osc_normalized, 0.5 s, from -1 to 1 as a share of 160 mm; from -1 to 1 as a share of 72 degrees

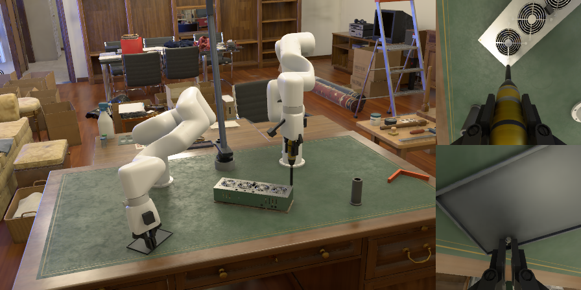R 590 -419 32, 16 15 -98, -42 91 7, 7. L 430 169 239, 0 -1 -100, -98 -19 0, 32. Camera 1867 -446 856, -91 20 -36, 23 97 -5

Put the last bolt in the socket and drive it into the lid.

[-0.145, -0.010, -0.004, -0.076, 0.027, 0.209, 0.84, -0.013, 0.005, -0.016, 0.000, 0.000, 0.000, 1.00]
